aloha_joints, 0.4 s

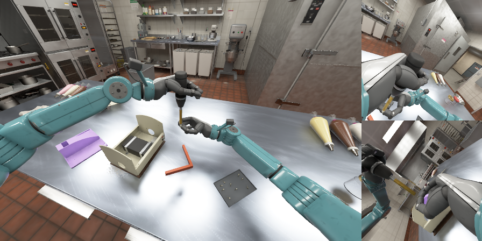R joints 51 26 -44 77 142 -50 3, 537 -16 212, -47 87 17, 88 47 2, 0, tips 18 41 106, 19 53 107, 6 44 65. L joints 91 32 -70 100 101 -26 62, 523 -74 368, -35 -90 -24, -93 37 -3, 0, tips 15 -43 122, 21 -47 125, 5 -42 122. Torso joints 231. Base. Head -3 39. Camera 186 -4 536, 77 -4 -63, -5 -100 0
[1.582, 0.556, -1.229, 1.740, 1.769, -0.461, 1.082, 0.00, 0.015, -0.043, 0.122, 0.021, -0.047, 0.125, 0.005, -0.042, 0.122, 0.890, 0.460, -0.769, 1.340, 2.475, -0.876, 0.044, 0.00, 0.018, 0.041, 0.106, 0.019, 0.053, 0.107, 0.006, 0.044, 0.065, 0.231, 0.000, 0.000, 0.000, -0.050, 0.683]

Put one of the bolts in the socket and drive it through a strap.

[1.614, 0.575, -1.287, 1.763, 1.713, -0.414, 1.157, 0.00, 0.027, -0.074, 0.105, 0.017, -0.013, 0.101, 0.005, -0.035, 0.117, 0.891, 0.463, -0.769, 1.346, 2.475, -0.873, 0.047, 0.00, 0.019, 0.044, 0.104, 0.020, 0.051, 0.106, 0.006, 0.044, 0.065, 0.230, 0.000, 0.000, 0.000, -0.052, 0.683]
